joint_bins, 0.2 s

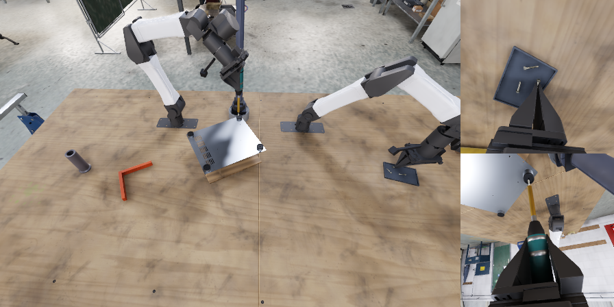R joints 81 -17 97 57 91 1, 107 5 249, 11 67 -74, -99 17 0, 33. L joints -61 40 74 66 90 32, 275 634 16, 0 -2 -100, -100 -4 0, 2. Camera 806 51 719, -62 -8 -78, -8 100 -4

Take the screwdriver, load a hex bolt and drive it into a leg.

128 127 133 124 128 128 78 129 125 125 137 126 129 0
